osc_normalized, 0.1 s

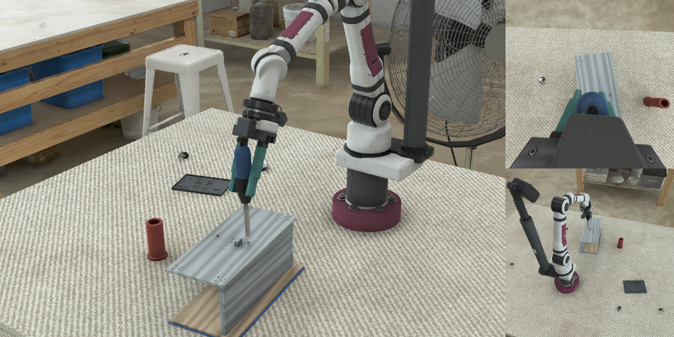R 453 -24 252, 45 4 -89, -3 -100 -6, 33. Camera 1475 824 887, -71 -57 -41, -61 79 -3

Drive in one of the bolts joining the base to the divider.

[-0.001, -0.008, -0.013, 0.014, -0.006, 0.000, 1.00]
